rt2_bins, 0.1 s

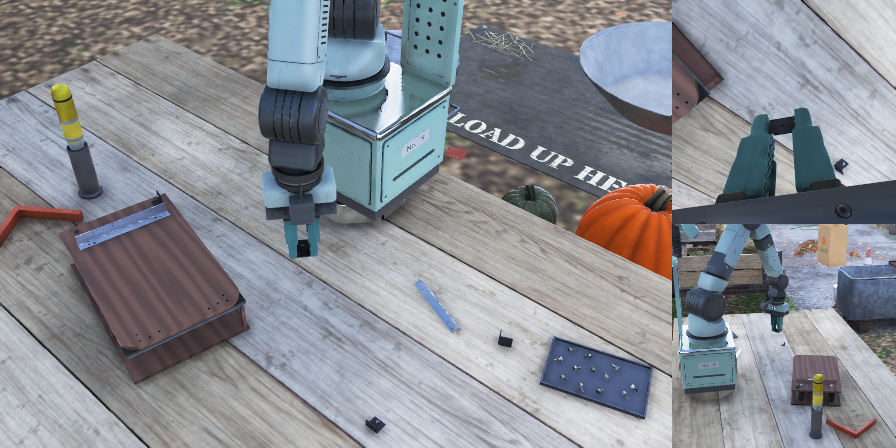R 312 165 177, -1 0 -100, -76 65 1, 19. Camera 835 708 871, -56 -51 -66, -67 75 -1

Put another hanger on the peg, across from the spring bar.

0 139 117 126 129 128 97 255
